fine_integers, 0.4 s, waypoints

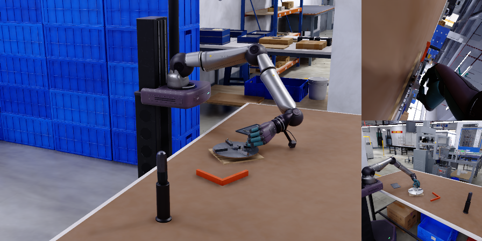R 469 -264 42, -90 -25 -35, 26 -97 1, 0, tips 17 38 106, 19 53 108, 6 43 71, -10 40 63, -21 40 56. Base. Camera 1053 -1987 682, -43 86 -29, 89 45 -1
46894,-26382,4175,24354,3132,-16934,0,1749,3796,10604,1909,5339,10782,649,4334,7078,-1003,4022,6253,-2136,3978,5627,0,0,0

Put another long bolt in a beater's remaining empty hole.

46815,-26323,4225,24358,3131,-16934,295,1750,3416,10605,1811,6056,10782,649,4333,7335,-1002,4020,6591,-2136,3876,5886,-3,-43,0
